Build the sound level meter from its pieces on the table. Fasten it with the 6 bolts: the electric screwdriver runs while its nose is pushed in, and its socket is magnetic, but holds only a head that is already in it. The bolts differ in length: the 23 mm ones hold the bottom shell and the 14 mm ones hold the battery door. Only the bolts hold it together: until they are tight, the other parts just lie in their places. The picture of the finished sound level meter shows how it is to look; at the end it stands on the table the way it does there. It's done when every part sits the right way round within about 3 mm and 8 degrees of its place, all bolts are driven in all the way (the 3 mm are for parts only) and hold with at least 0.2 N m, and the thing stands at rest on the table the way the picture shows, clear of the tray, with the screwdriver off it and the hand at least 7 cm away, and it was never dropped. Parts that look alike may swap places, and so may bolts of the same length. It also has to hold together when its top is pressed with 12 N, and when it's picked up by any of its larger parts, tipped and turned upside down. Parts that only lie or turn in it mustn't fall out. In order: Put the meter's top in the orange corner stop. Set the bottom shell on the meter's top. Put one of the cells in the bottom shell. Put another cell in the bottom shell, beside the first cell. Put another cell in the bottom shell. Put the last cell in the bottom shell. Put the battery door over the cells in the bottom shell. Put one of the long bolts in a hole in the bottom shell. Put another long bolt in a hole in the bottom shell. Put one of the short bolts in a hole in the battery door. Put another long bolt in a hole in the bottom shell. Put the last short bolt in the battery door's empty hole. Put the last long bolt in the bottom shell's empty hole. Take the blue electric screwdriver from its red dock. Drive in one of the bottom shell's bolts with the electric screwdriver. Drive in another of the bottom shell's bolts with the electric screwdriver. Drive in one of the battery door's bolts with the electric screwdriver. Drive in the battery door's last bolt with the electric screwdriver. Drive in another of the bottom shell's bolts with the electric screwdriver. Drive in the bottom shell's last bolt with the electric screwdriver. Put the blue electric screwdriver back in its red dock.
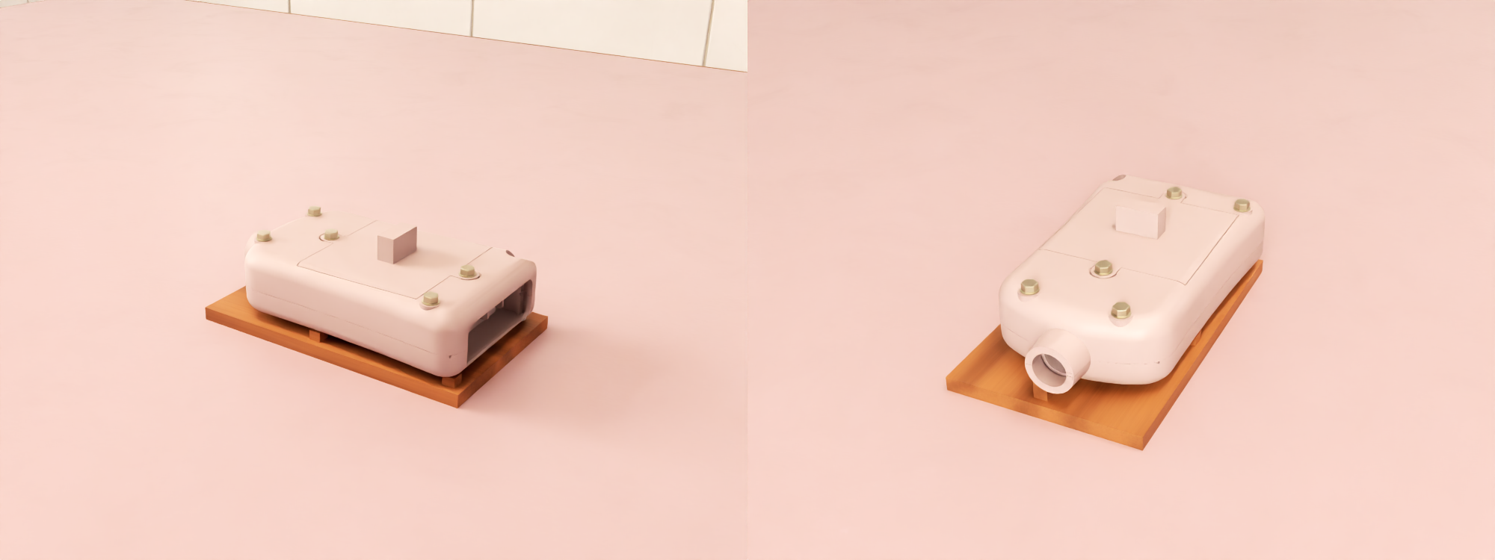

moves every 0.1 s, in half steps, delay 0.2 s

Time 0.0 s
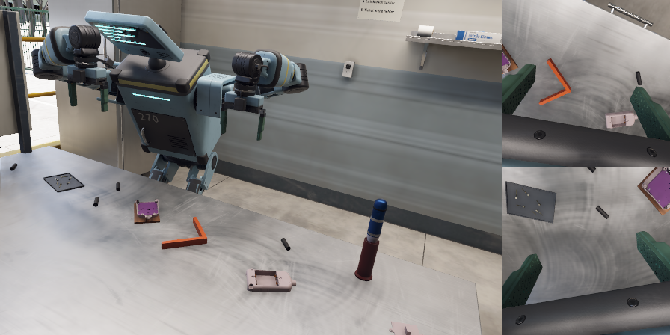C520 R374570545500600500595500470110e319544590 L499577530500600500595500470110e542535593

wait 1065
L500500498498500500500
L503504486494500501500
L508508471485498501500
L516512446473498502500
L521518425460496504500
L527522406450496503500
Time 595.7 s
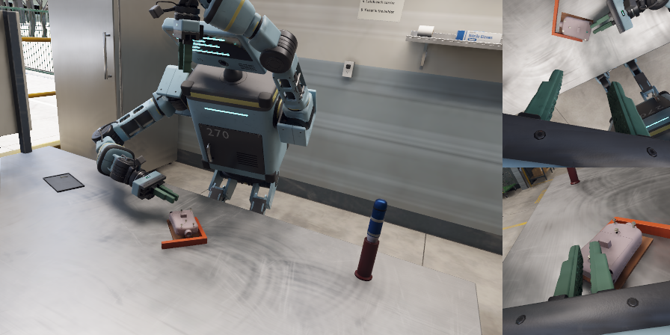C520 R449628516588524460457506410010e361609607 L456529511499600500461500592052e521511533

R411490544549514511505
R408494545551516511500
R404496545549520511500
R404498547549522511500
R404498547546524512500
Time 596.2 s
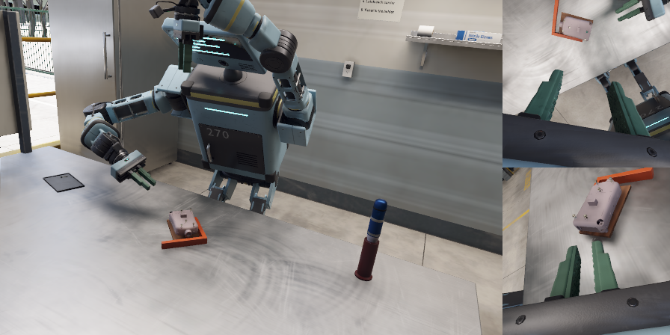C520 R422625529579551465442540429015e350589620 L456529511499600500461500592052e521511533

R402498546546526514500
R402500546544528516503
R402504544544530516500
R402506546542532515500
R400508546539534517500
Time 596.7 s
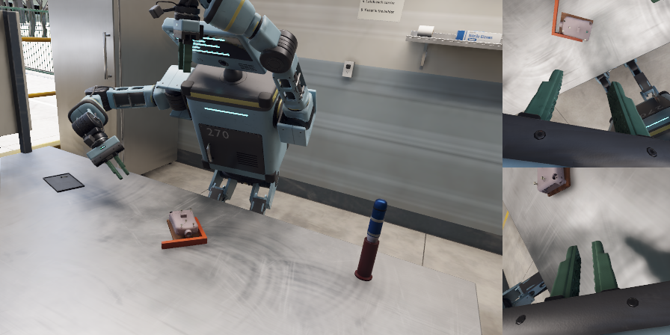C520 R396625542562574473422554468018e348577633 L456529511499600500461500592052e521511533

R400510546537534518504
R400510546537536520500
R402512544535538520500
R404514545532538521500
R402516546530540523504
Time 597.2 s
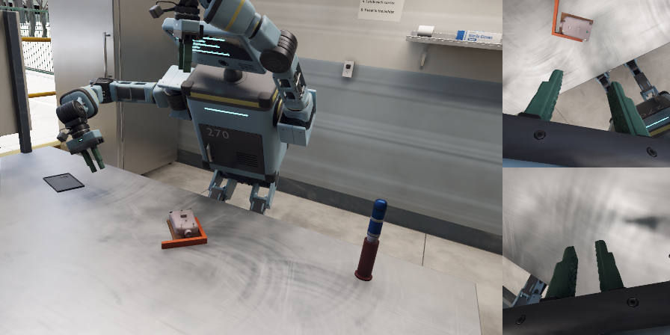C520 R371627553543589483411545510022e348571640 L456529511499600500461500592052e521511533

R402516546525540524500
R404518547524540524500
R404520547523542526500
R411522544521538525500
R424528537516532522500
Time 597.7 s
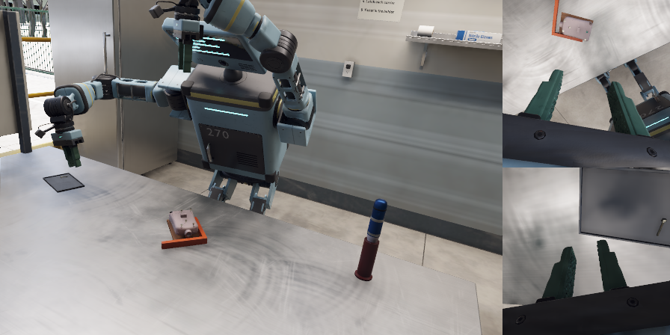C520 R344632566519598495417519552026e349568645 L456529511499600500461500592052e521511533

R445536527511524515500
R466540515506514510500
R484536507503506505500
R495528503
R500516502
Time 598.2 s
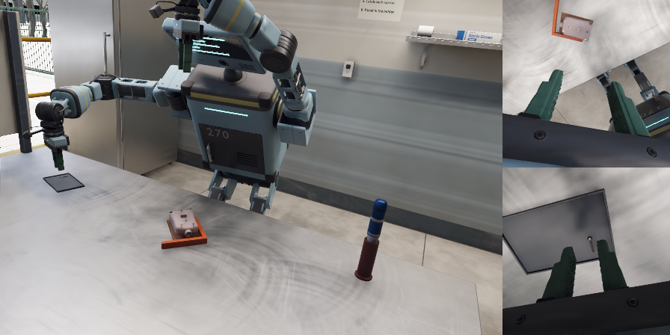C520 R328640574504600503430501571026e349569644 L456529511499600500461500592052e521511533

R500506500
hold
hold
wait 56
R500502500500500500495
R500506500500498500500
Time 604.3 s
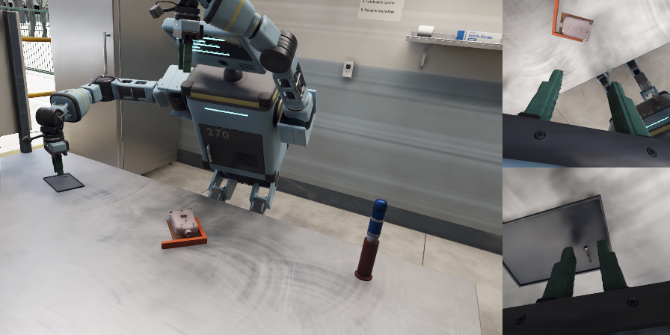C520 R328643574504600504430500572026e349570644 L456529511499600500461500592052e521511533

R500512498500496500493
R500516498500496502500
R500520498500496502500
R500516498
R500512500
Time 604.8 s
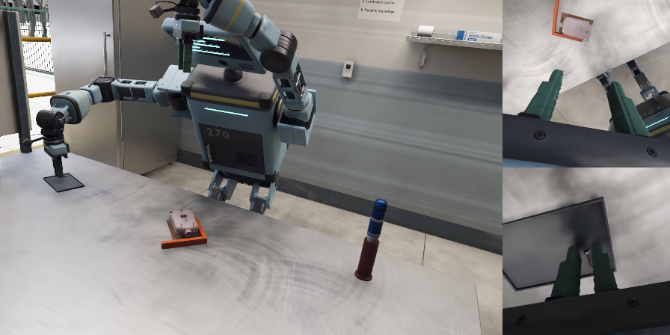C520 R328647574503600504428500570014e349571643 L456529511499600500461500592052e521511533

R500508500
R500506500
hold
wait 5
R500504500500500498486
hold
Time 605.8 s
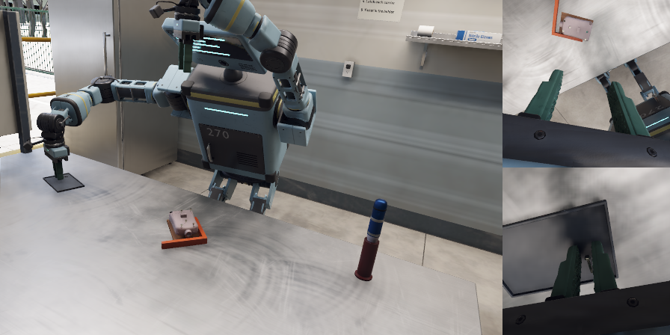C520 R328648574503600503428500569014e349571643 L456529511499600500461500592052e521511533

R500504500
hold
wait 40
R500496500
R502488500
R505470497498498500500
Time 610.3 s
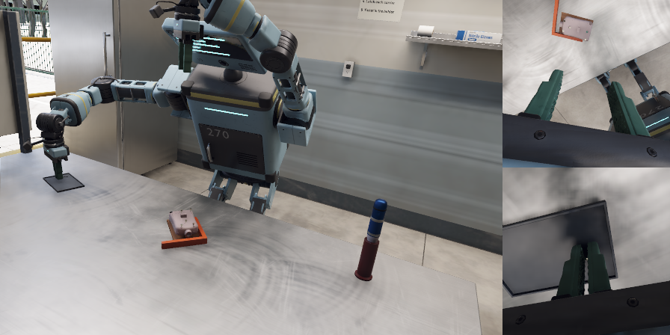C520 R328648574504600504428500569006e349571643 L456529511499600500461500592052e521511533

R510456494496496499500
R526450485491488496500
R544452475483480492500
R566458461474470488500
R586466451467464485500
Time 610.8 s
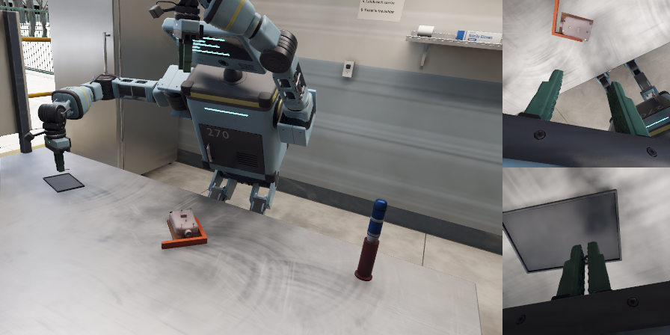C520 R335636569508600494421510560006e349568646 L456529511499600500461500592052e521511533

R597470448463460484500
R601474448461458483500
R603478449459456481500
R603482449459456481500
R604482447459456481500
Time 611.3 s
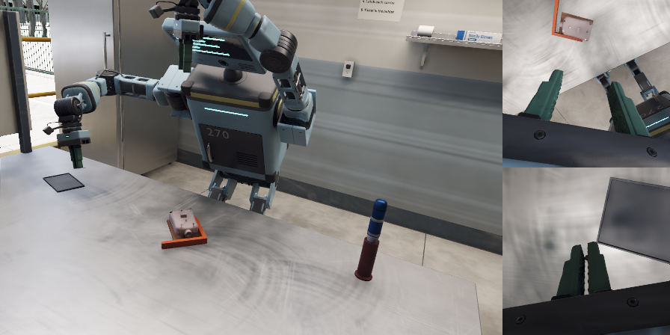C520 R362628555530590468409537517006e350565649 L456529511499600500461500592052e521511533

R604482447459456481500
R605482449459456481500
R605484451459456481500
R605488451459456483500
R604490453459456483500e494546441
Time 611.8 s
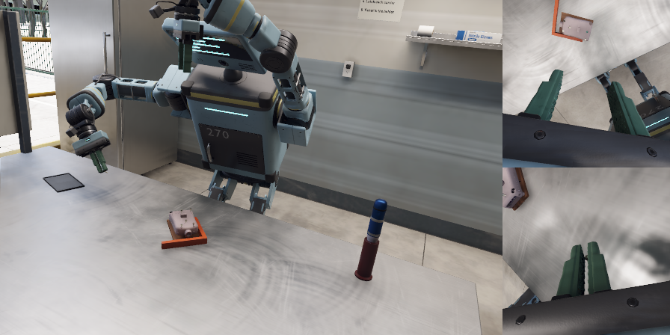C520 R388624543557570457418548469006e348571642 L456529511499600500461500592052e521511533

R604492455459456481500
R602492457459456483500
R601496459459456483500
R601498459459456483500
R601500461461456481500
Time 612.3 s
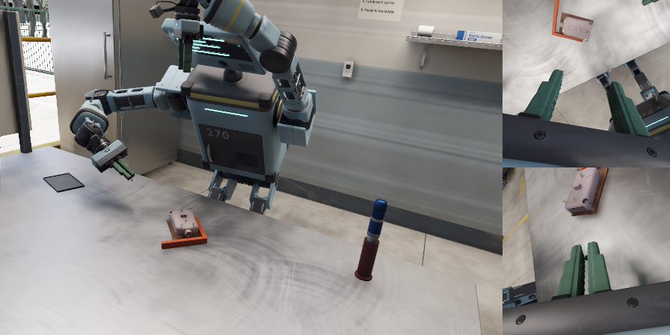C520 R417622531584542465449538423006e349587624 L456529511499600500461500592052e521511533

R600502463461458481500
R594508463461460483500
R585512467464462486500
R569518474472470490500
R549522482479480491500
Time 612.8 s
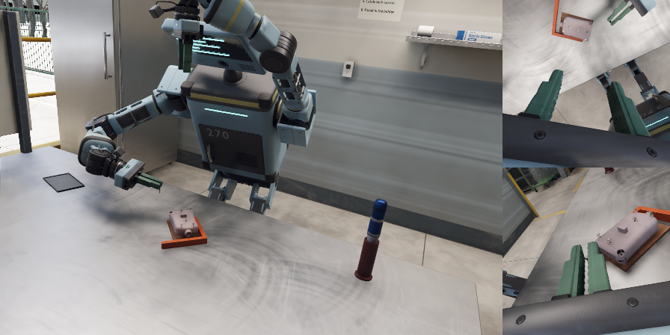C520 R443623521598518491489510401006e363608599 L456529511500600500461500592052e521511533

R526522491489488495500
R511518496
R502510498
R500504500500500500500
hold
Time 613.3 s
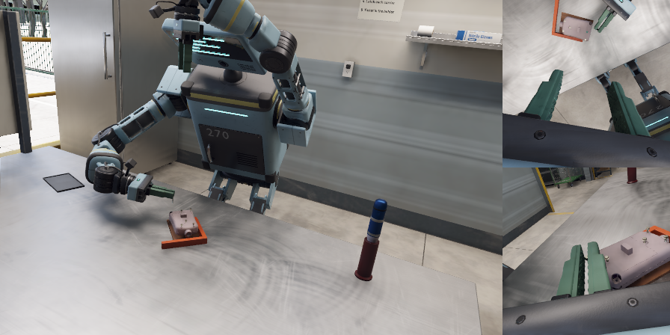C520 R450628518599514500500500400006e370614591 L456529511499600500461500592052e521511533

hold
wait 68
R501500496
R500500492
R500500484e505492485
R501502476
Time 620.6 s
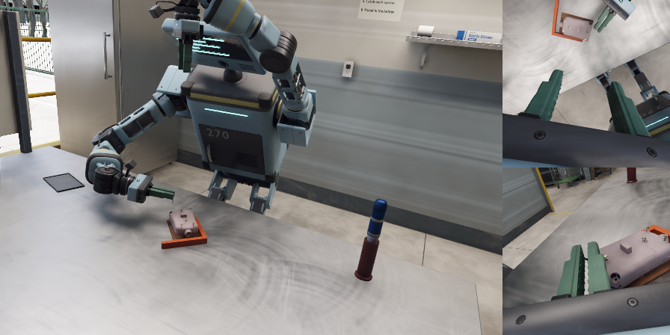C520 R450628517599514500500500400006e371614591 L456529511499600500461500592052e521511533

R500502473
R501506478
R500508484
R500512492
R500516498
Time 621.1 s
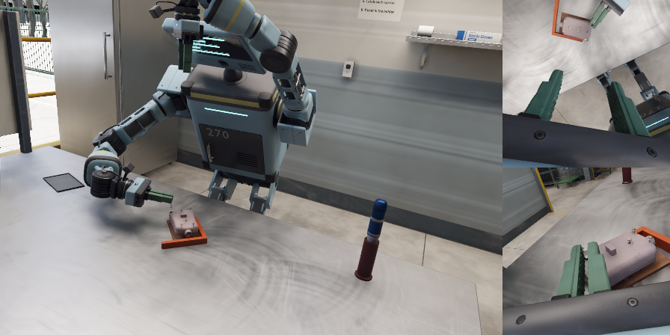C520 R450629512599514500500501400006e374613586 L456529511499600500461500592052e521511533

R500518500
R500514500
R500510500
R500508500
R500506500
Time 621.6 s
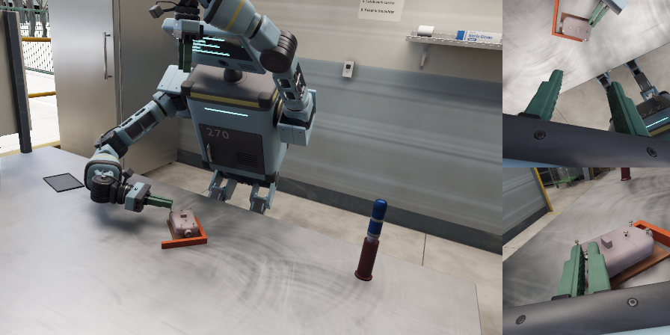C520 R450633511599514500500500400006e375615585 L456529511499600500461500592052e521511533

R500504500
R500504500
hold
hold
hold
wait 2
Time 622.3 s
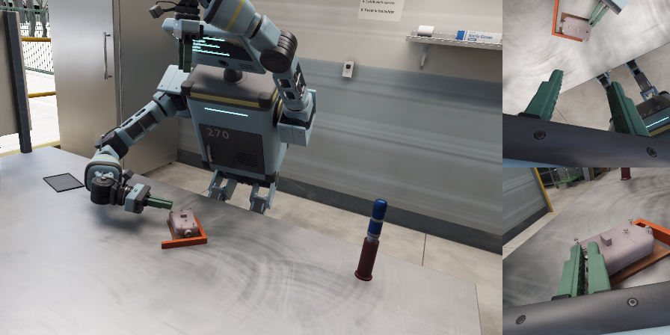C520 R450633511599514500500500400006e376615585 L456529511499600500461500592052e521511533

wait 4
R500502500
R500502498
hold
R502502500
hold
hold
hold
R500498502
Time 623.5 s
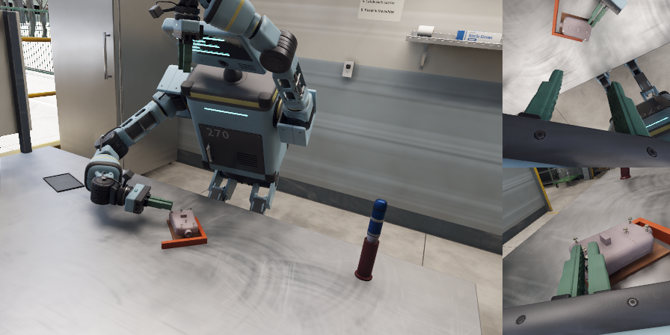C520 R450633511599514500500500400006e376615585 L456529511499600500461500592052e521511533

hold
hold
R498502500
hold
R500500498
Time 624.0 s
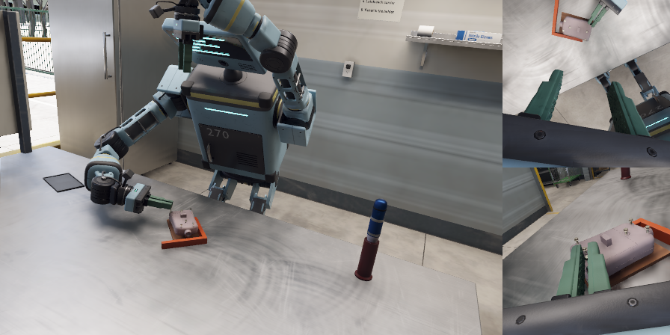C520 R450633511599514500500500400006e375615585 L456529511499600500461500592052e521511533

hold
hold
R500500500
R500502502
hold
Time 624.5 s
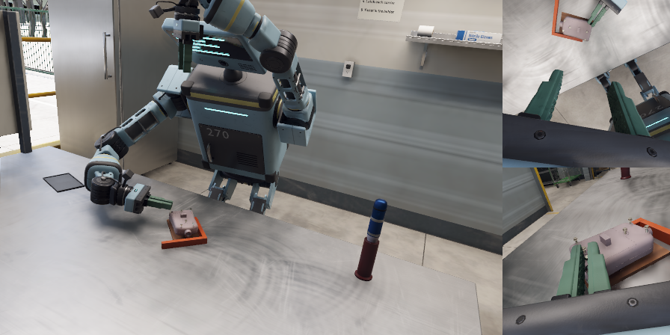C520 R450633511599514500500500400006e376615585 L456529511499600500461500592052e521511533

hold
hold
R500502500
hold
hold
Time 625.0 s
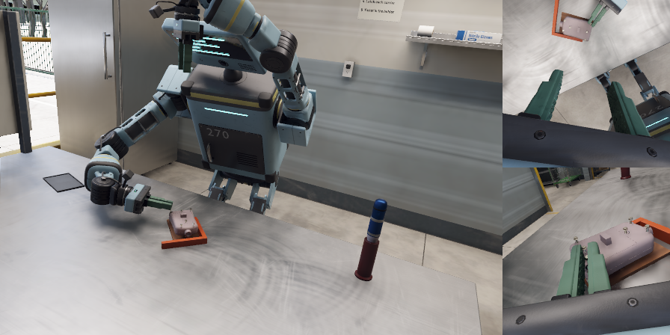C520 R450634511599514500500500400006e376615585 L456529511499600500461500592052e521511533

hold
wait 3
R500504500
R500508500
R500510500
R500508500
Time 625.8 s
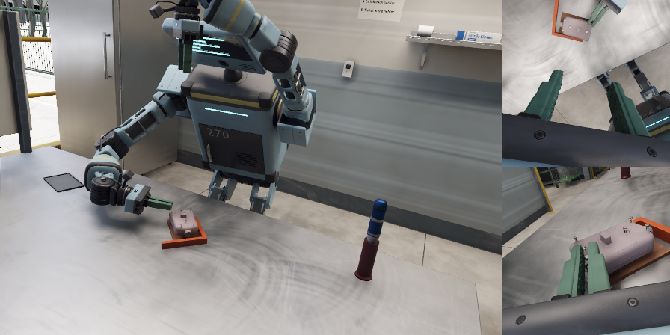C520 R450634511599514500500500400006e376615585 L456529511499600500461500592052e521511533

R500506500
R500504500
R500502500500500500515
R500500500500500500504
R500500500
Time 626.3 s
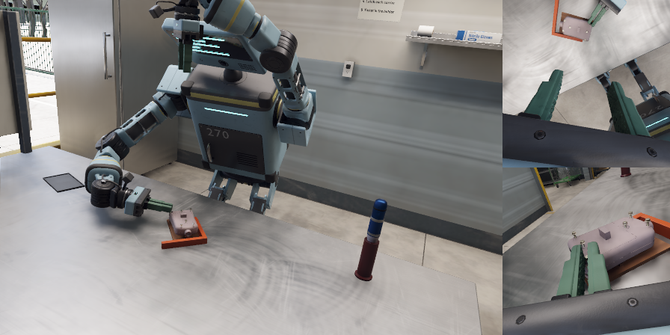C520 R450636511599514500500500400015e376616585 L456529511499600500461500592052e521511533

hold
hold
hold
hold
hold
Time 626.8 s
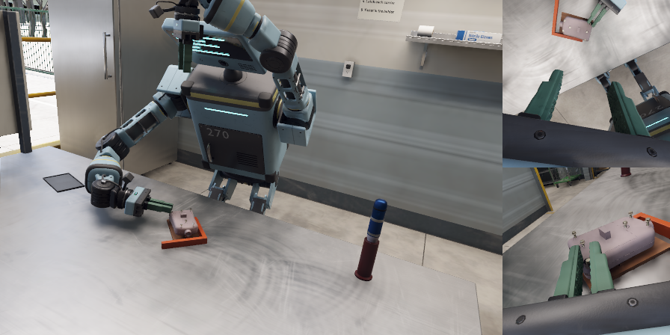C520 R450636511599514500500500400010e376616585 L456529511499600500461500592052e521511533

hold
hold
hold
hold
hold
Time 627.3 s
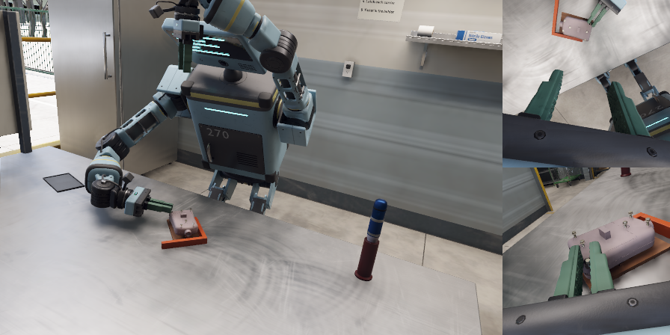C520 R450636511599514500500500400010e376616585 L456529511499600500461500592052e521511533

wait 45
L503502497500498500500
R498498500 L509506488500494500500
R492492500 L519514471500486500500
R484480500 L529524453498476498500
R480472500 L540532437498468498504
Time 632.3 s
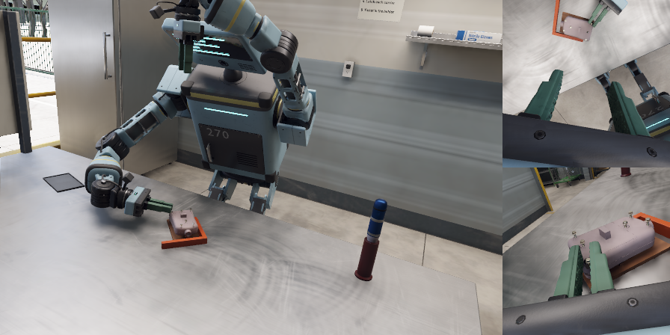C520 R450636511599514500500500400010e376616585 L457530510499600500458500591052e523511531

R476468499 L551536427498462498500e541512472
R478470499 L562536423498458498500
R484476500 L568534425498460498500
R490486500 L572534426497460497500
L575532430496460499500e553512481
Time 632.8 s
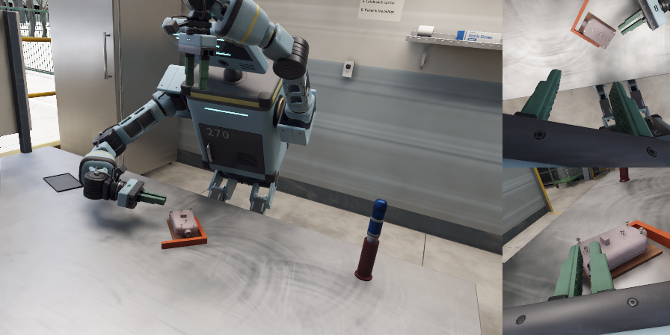C520 R444628511599514500500500400010e372612586 L471539491502600499430502572056e534516523

L579530437498462500504
L582528442498464500500
L586530445498464500500e560514487
L589530450498466500500
L591526456498466502500
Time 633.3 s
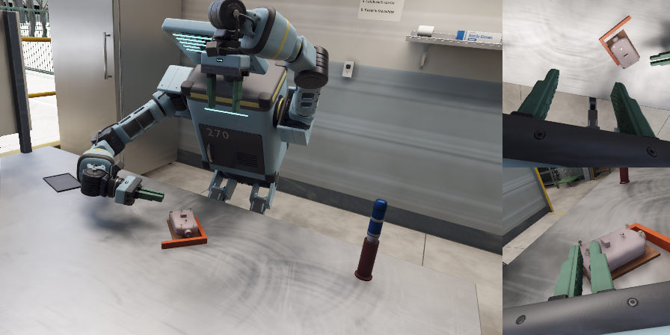C520 R443627511599514500500500400010e372612586 L492548473503600498409504542060e550520518

L594526461500466502500e566514496
L596526464500466500500
L597528468498466500500
L598530474498468502505e568518507
L599530479500468502500
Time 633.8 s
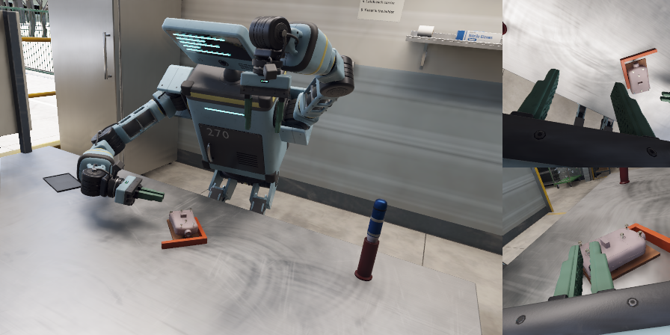C520 R443627511599514500500500400010e372612586 L518555462503600498401504511060e568525517

L600528485500468502500
L601530487500468502500e568520517
L602534492500468502500
L601534495500468502500
L600536501502468500503
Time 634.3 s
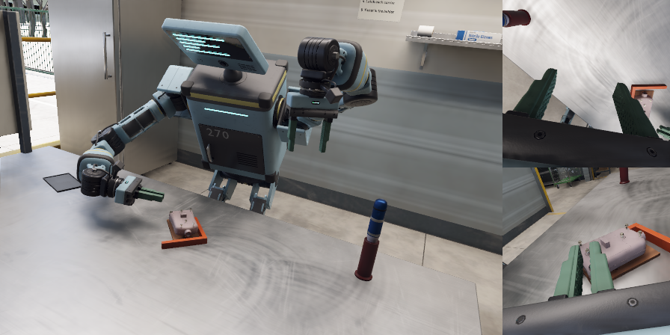C520 R443627511599514500500500400010e372611586 L548564457502600498403501477065e587531521

L599534507502470500500
L599536514500470500495
L598538519500468502500
L594540520502470502500
L588542517502472500500e549546529
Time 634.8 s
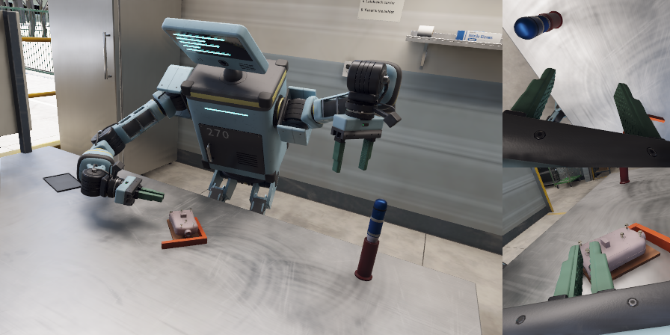C520 R443627511599514500500500400010e372612586 L573573459501600499412501452063e604540529

L575542514502476500500
L555540510500482500500
L533536507500488500500
L514526503
L504516501
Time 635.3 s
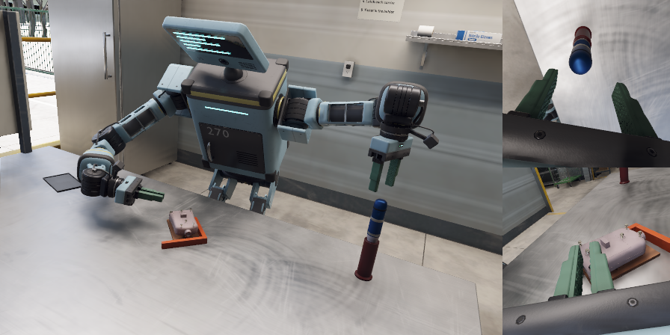C520 R443627511599514500500500400010e373611586 L592584463500600500425500434063e614550535

hold
hold
hold
hold
hold
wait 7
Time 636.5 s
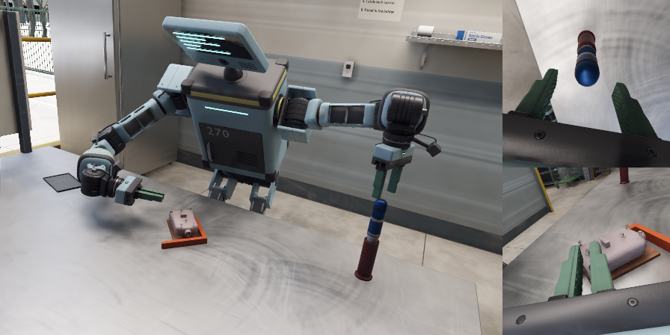C520 R443627511599514500500500400010e372611586 L593587463500600500426500433063e614551536

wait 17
L500506500
L500514500
L500528500
L500540500500500500497
L500546500500500500507
L500546500500500500490
L500544500500500500495
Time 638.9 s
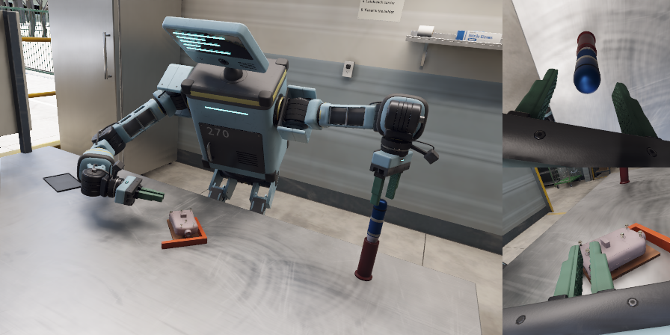C520 R443627511599514500500500400010e372611586 L593594463500600500426500433060e615553536

L500540500500500500495
L500536500
L500532500500500500495
L500526498
L500518500
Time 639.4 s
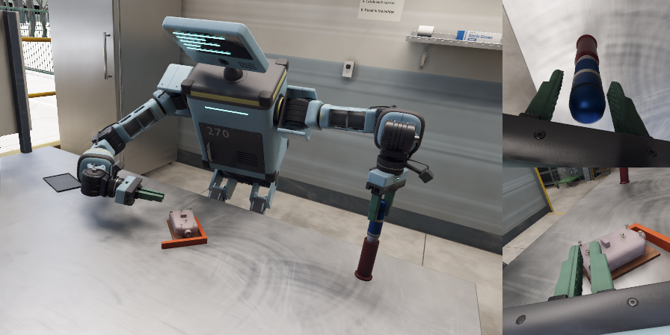C520 R443627511599514500500500400010e372611586 L593606463500600500426500433050e616557537

L500510500
hold
hold
L500500500500500500460
L500500500500500500460
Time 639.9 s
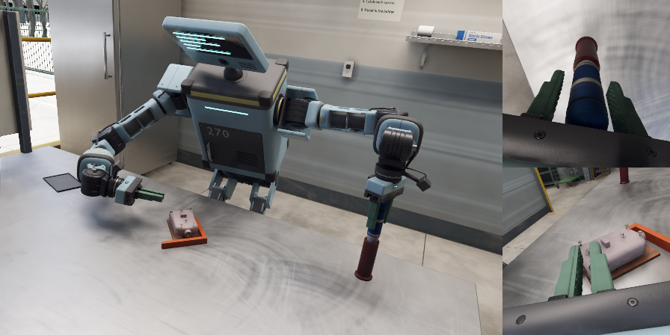C520 R443627511599514500500500400010e372611586 L593609463500600500426500433050e616557537

L500500500500500500460
L500500500500500500467
hold
hold
hold
hold
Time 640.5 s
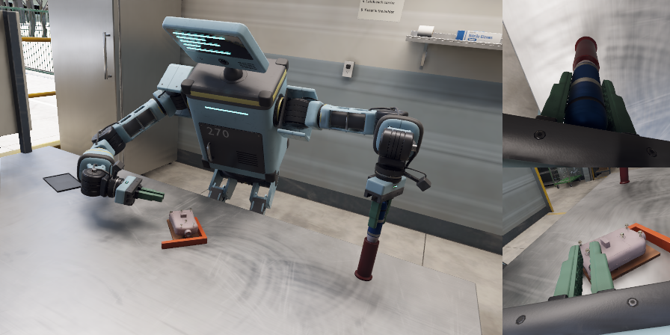C520 R443627511599514500500500400010e372611586 L593609463500600500426500433033e616557537

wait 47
R503498497500496502505 L500496500
R506496493499490506500 L500492500
R514492485497482512500 L500478500
R522490472496472518500 L500464500
R530492466495464521506 L500446500e496480499
R536500467495462523500 L500434498
R536508475495468521500 L500422500
